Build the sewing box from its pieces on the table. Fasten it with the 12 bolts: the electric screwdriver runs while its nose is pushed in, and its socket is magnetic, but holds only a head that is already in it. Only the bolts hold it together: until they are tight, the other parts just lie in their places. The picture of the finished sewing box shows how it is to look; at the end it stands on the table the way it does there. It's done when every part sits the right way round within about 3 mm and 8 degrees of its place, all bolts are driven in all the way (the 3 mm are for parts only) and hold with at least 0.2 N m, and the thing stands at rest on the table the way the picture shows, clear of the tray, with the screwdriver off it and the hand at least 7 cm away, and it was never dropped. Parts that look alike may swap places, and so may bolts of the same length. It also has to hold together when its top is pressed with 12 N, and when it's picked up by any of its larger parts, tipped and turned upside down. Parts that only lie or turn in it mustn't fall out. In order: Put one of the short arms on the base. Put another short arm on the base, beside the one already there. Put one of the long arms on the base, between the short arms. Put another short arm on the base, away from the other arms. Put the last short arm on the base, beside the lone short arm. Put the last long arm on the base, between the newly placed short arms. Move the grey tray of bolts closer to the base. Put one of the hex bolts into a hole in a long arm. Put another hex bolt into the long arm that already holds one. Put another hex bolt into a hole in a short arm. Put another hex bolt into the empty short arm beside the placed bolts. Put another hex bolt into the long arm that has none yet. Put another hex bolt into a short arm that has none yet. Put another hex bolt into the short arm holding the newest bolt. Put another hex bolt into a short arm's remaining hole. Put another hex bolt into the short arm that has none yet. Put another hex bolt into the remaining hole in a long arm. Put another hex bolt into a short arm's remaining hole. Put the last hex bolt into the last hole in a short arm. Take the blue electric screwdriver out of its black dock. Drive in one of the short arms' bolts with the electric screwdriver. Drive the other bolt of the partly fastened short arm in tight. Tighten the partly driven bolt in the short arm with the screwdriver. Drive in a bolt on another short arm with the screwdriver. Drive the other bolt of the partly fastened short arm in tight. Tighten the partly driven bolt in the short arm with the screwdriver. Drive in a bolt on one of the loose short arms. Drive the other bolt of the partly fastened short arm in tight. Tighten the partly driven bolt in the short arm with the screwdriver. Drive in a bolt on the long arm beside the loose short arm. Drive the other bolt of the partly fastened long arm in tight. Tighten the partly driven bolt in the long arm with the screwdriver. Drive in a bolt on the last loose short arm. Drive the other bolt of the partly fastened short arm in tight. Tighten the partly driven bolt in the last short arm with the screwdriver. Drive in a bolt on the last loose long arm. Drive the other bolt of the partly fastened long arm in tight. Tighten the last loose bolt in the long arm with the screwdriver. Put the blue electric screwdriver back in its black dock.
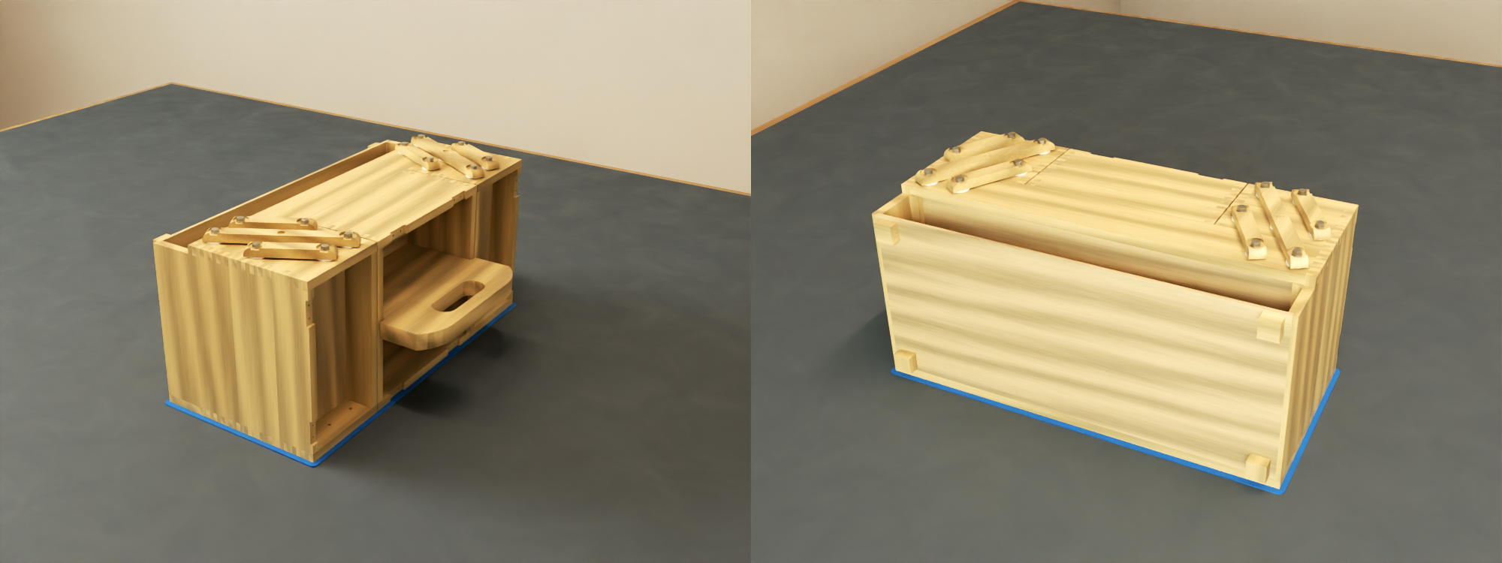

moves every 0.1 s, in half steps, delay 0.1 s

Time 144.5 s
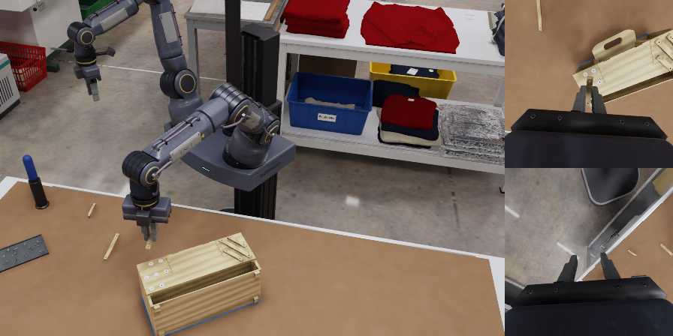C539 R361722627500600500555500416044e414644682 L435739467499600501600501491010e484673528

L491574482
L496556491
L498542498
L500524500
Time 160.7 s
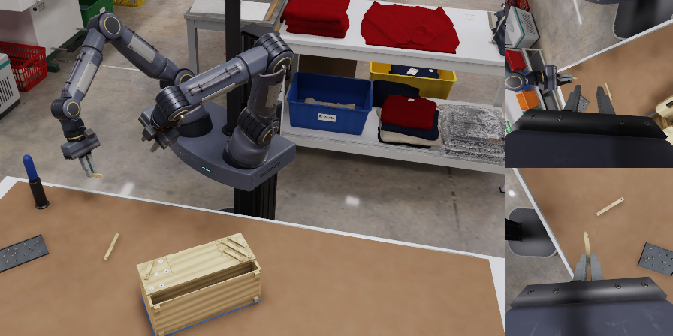C539 R372753559527593475453490412007e378661640 L422709538455579541562561451030e511647555

R529438487469446502500 L431524530511504518500
R531436485467446504500 L448524527508502514500
R533436488465448504500 L463522524502502509500
R535438486464448506500 L478520518
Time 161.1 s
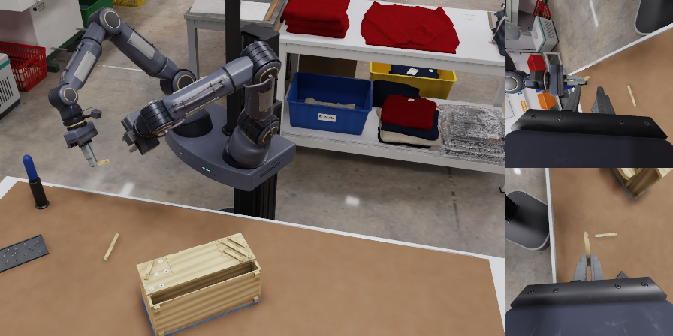C539 R378740555536587466491467406007e377661646 L408714544448571548553571453030e505649550

R537440484464450508500 L487516514
R540444483462450509500 L495510507
R542448481460452509500e485512516 L497504504
R547454478460454509500
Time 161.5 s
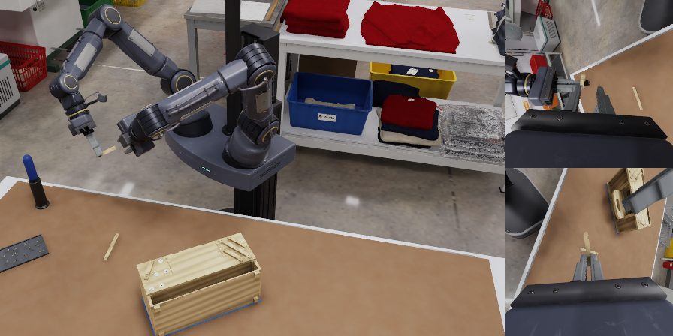C539 R386728552545579459526444421007e376661650 L405717546448570548552571453030e503650549

R547462478464460510500
R542478481470470509500
R538490482477478506500
R527502487487488502500 L502500502
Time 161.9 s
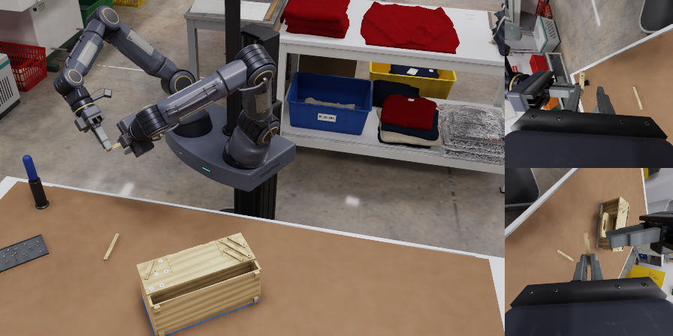C539 R395722547552572453549430447007e374663651 L405717546448570548552571453030e503650550

R518508489496494501500
R511508494
hold
hold
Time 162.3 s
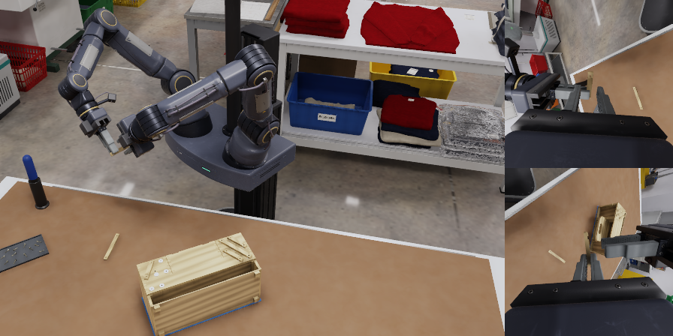C539 R398723545553570453552429452007e373664649 L405717546448570548552571453030e503650549

hold
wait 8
L502500502
L499504504
L495510507
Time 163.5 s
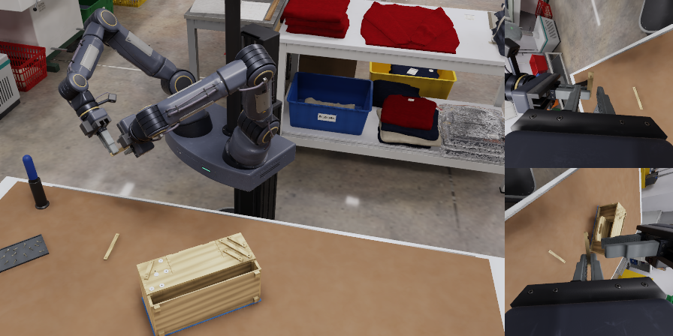C539 R398723545553570453551429452007e373664649 L405717546448570548552571453030e503650549

L492518513
L489520514
L490518512
L494512511
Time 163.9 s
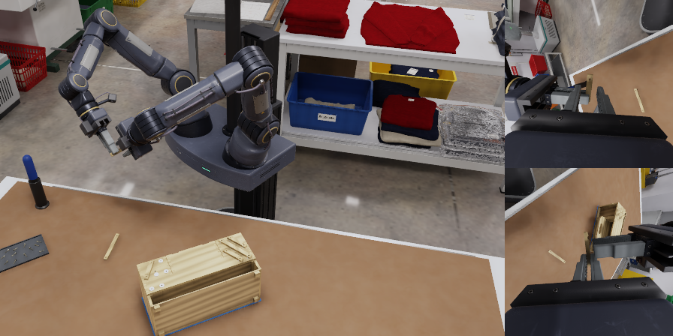C539 R398723545553570453551429452007e373664649 L402721548448570548552571453030e501651549

L496506509
L497502506
hold
hold
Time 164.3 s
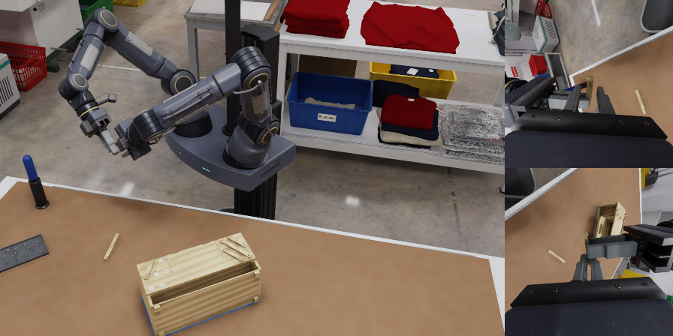C539 R398723545553570453551429452007e373664649 L401723550448570548552571453030e500651548

L502498500500500500470
hold
hold
hold
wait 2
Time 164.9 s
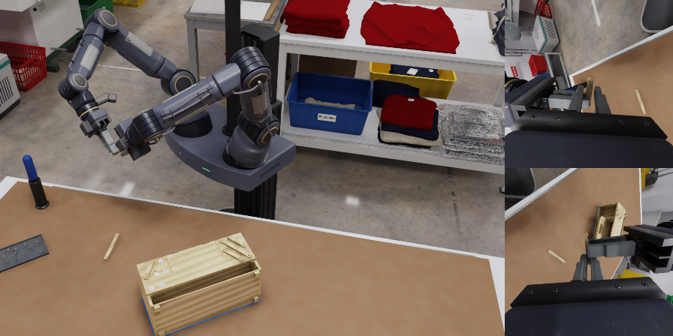C539 R398723545553570453551429452007e373664649 L401723550448570548552571453010e500651548

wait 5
R502500500498500500538
hold
hold
L502498502
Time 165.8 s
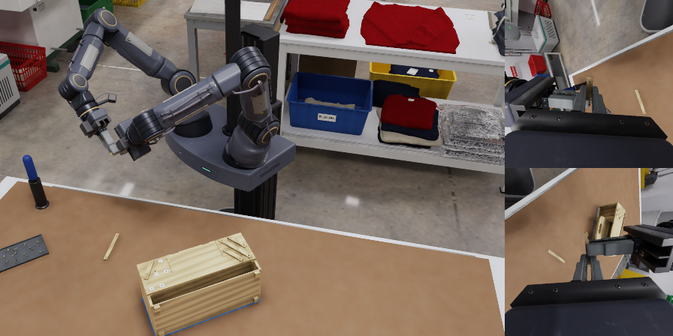C539 R398723545553570452551429452015e373664649 L401723550448571548553571453010e500651548

hold
hold
R502498502
hold
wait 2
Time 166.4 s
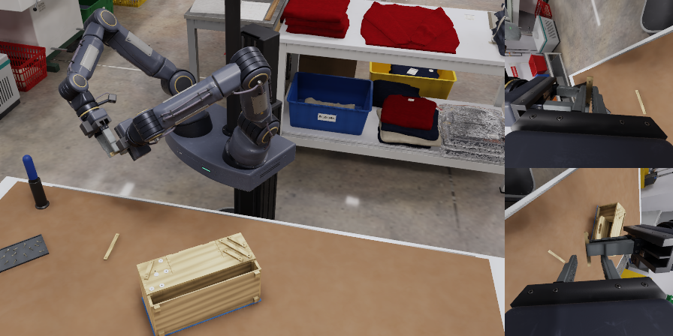C539 R398723545553570452551429452045e373664649 L401723550448570548552571453010e500651548

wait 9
R502496502 L502498500
R499494504 L502496498
R494488509 L507492495
R489482516 L516484489
R481474527504500503500 L524480478500498498500
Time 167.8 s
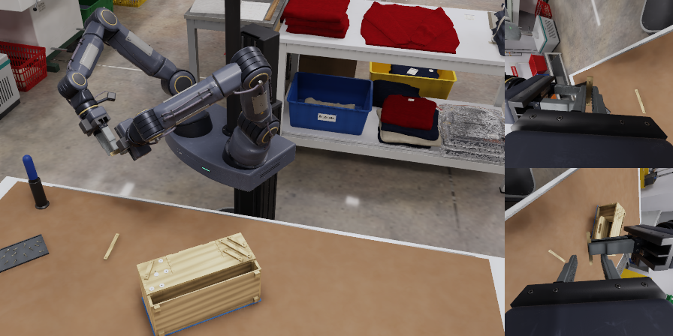C539 R397721546553570452551429452045e373663651 L403721548448570548552571453010e501651548

R472472542505500505500 L532478461499496494500
R465476557509502508500 L536484446498494487500
R465486571514504511500 L539494432495492483500
R462496585520506514500 L539502420493488480500
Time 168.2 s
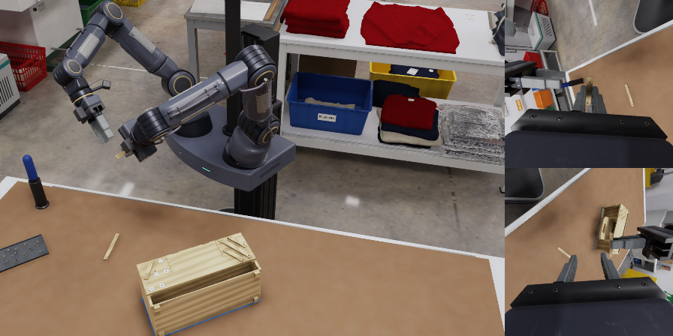C539 R390716558548576456554435447045e378658659 L409718537451575545560566454010e503651549

R463502593521506516500 L540510416494486479500
R464506595521506516500 L538516413494486477500
R462508597523508518500 L541520410492486476500
R462508597523508518500 L542520406490484476500
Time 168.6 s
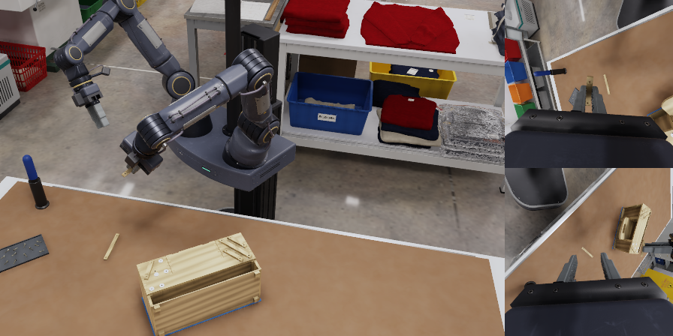C539 R382718577536587467558451435045e389651668 L417722518461584537574553458010e500653545

R464506595521506518500 L541520410490484478500
R464506595521508518500 L542522412490484478500
R463506593521508518500 L542524414490484478500
R463506593521508518500 L540526414489482480500
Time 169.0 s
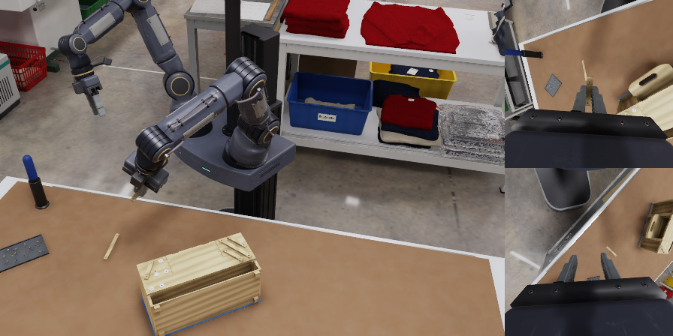C539 R374719597523595479559469425045e401647675 L426726499472592526586537465010e495657541

R462508595521508520500 L540532414489482480500
R462508597521508520500 L542536412489482480500
R465506593519508520500 L541536418487484481500
R466506585517508517500 L539542420487484481500
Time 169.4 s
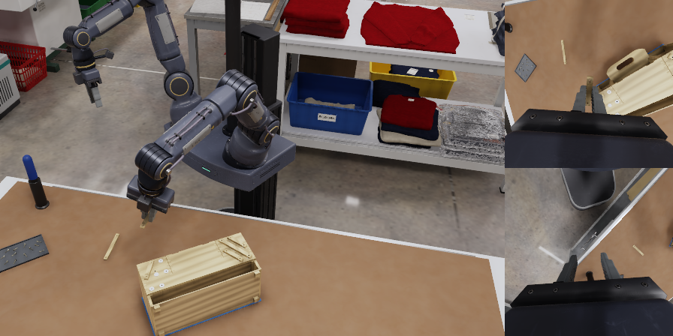C539 R366721617508599492557488419045e412644679 L434734480483597516594521474010e489664534

R473506568516506515500 L538546424487482481500
R481506547510504510500 L536554427487482481500
R491504525505502505500 L530556434487484483500
R496502511504500503500 L526554446486486487500
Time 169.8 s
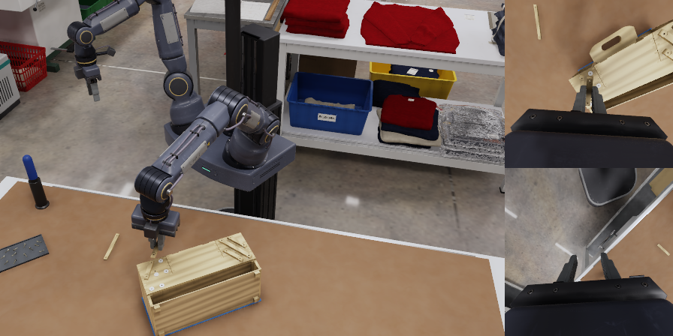C539 R361722627501600499555499416045e417643679 L441745464495600506599506485010e484673528

R499500506 L521550461490490490500
L514542478493492493500
L508532491
L504522499
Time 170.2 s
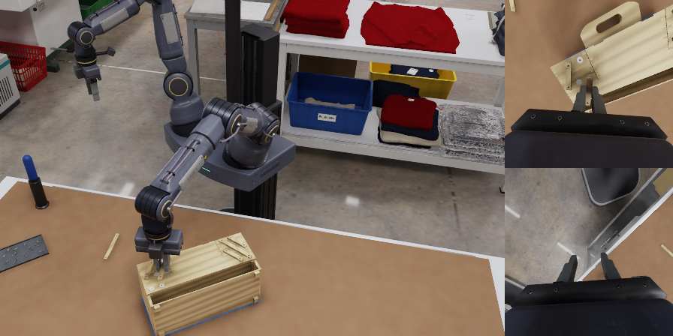C539 R361722628500600500555500416045e417643679 L444755458500600501600500491010e481677526

L502510500
hold
L500500502
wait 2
L502498502
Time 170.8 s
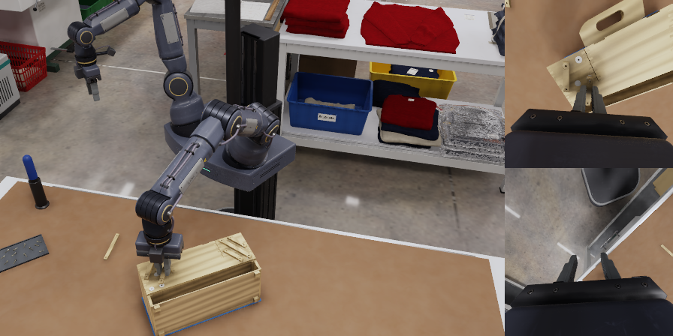C539 R361722628500600500555500416045e417643679 L444756458500600501600500491010e481678525

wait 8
L502502502
L502506500
L502510500
L502510500
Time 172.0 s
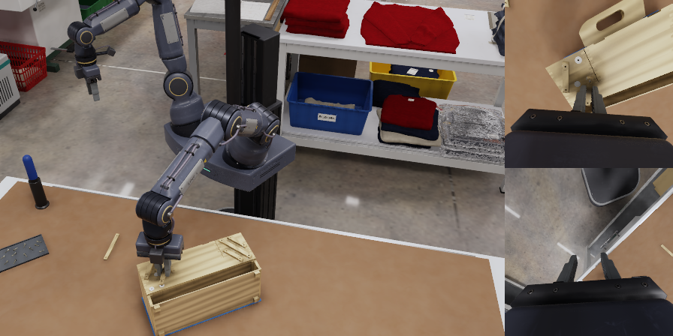C539 R361722628500600500555500416045e417643679 L444758458500600501600500491010e481679525

L502510502
L502508502
hold
L502502500
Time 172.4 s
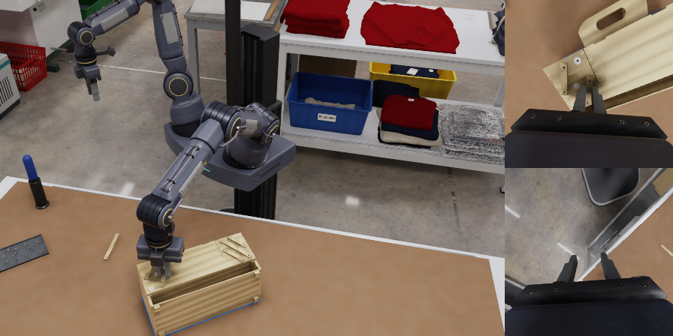C539 R361722628500600500555500416045e417643679 L444760458500600501600500491010e481679525

hold
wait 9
L500498502500500500515
L500498502500500500507
hold
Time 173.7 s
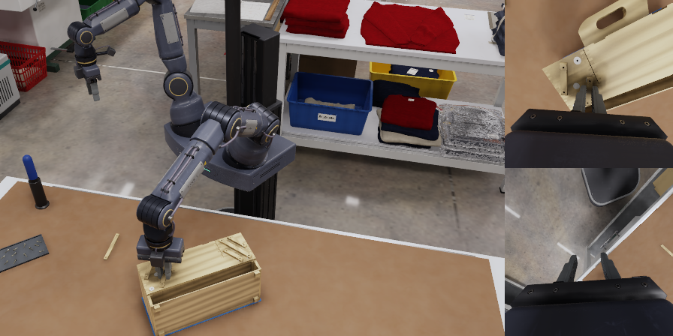C539 R361722628500600500555500416045e417643679 L444760458500600501600500491018e481679525

hold
hold
hold
hold
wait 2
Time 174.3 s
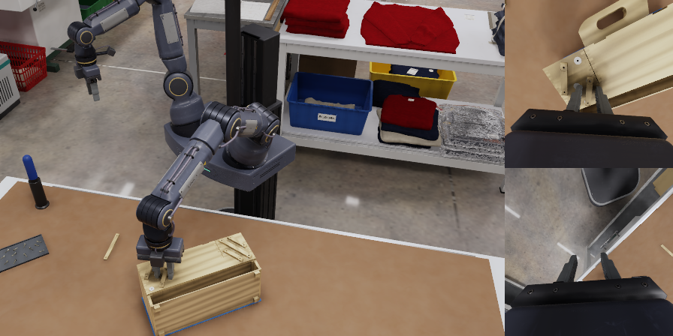C539 R361722628500600500555500416045e417643679 L444760458500600501600500491017e481679525

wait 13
R502498500
R502498498 L502496502
R503496494500500500486 L502494502
R508494481500496500500 L504482503
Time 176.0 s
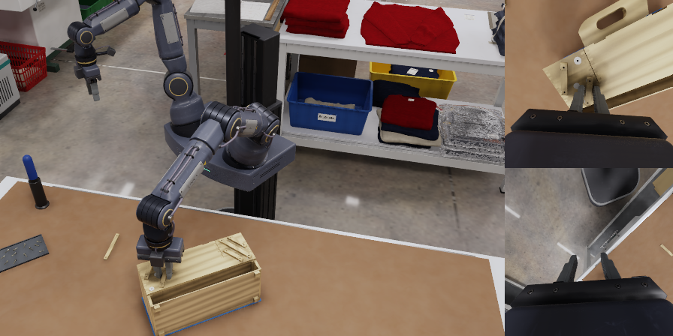C539 R361722627500600500555500416045e416643679 L444760458500600501600500491017e481679525

R511492463500492500500 L505468505500502500500
R517490442500490502500 L508450514500504500500
R522492427500488500500 L512440523500506500500
R525496417498484500500 L522434535500508500500
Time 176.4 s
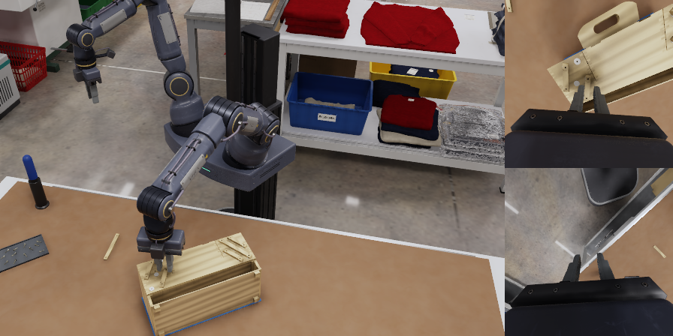C539 R364720616500600500561500420031e409644678 L446750460500600501599500488017e483673528

R526502413498482500500e426520472 L532436547500510500500
R528508414500484500500 L538440558500512500500
R528516414500484500500 L541444564500512500500
R526518413498484500500 L544452569500512500500
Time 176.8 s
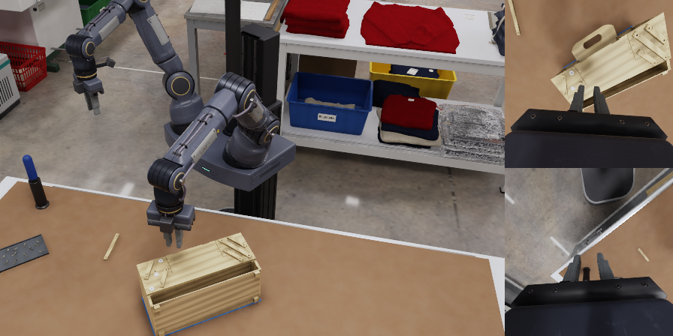C539 R369722599500600501569500428031e397648673 L452739470500600500598500481017e490663535

R526520413498484500500 L546458571502512500500
R526524415498484502500 L546464571502512500500
R526530413498482502500 L548468574502514500500
R527532418500482500500 L548472574500514498500
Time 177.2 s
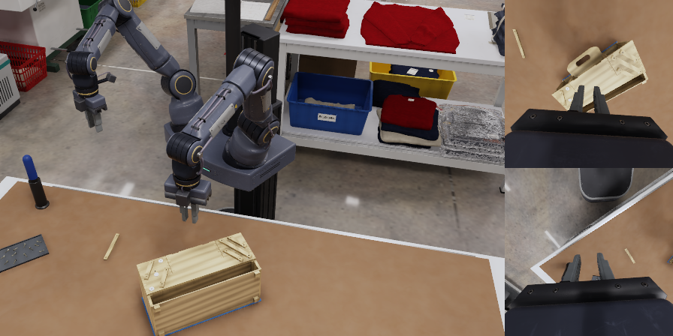C539 R375727578500600500578500438031e382656655 L463730486499600500596501471017e505650550

R527536418500484500500 L547474578500512498500
R523540421498484500500e472542420 L549476578502512500500
R520542424498484500500 L551478578502512500500
R522546425498484502500 L549480576502512500500
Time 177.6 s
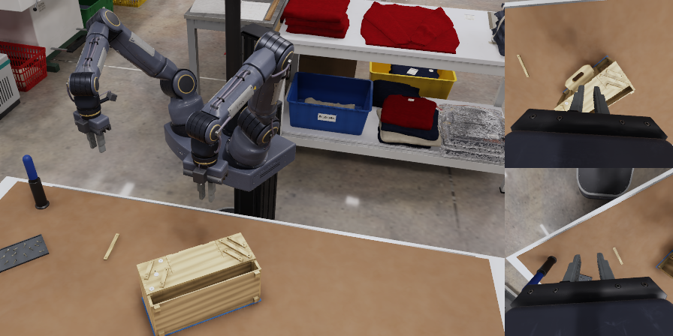C539 R379735562501600500585500447031e377662642 L472725500499600500593501463017e516645560

R522550427498484502500 L546484571500512500500
R522556427498482500500 L539488564500510498500
R519558430498482500500 L529494550502508498500
R518564432500484500500 L519496532
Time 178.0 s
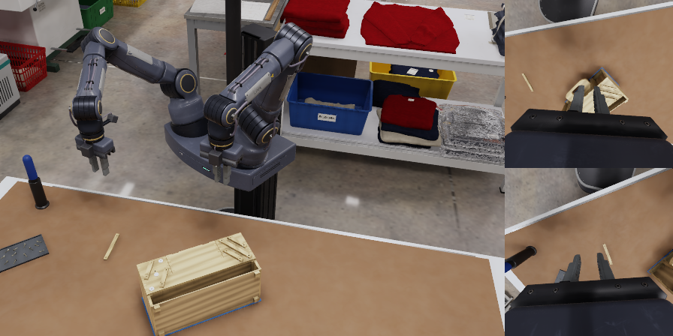C539 R384748544501600500591499459031e376674621 L482723515500600500590500455017e531644574

R517566438500484502500e504558432 L509498516
R517570440498484502500 L505498507500502500500
R514568446498484500500 L501498504
R515572452498482500500 L501498504500500500500
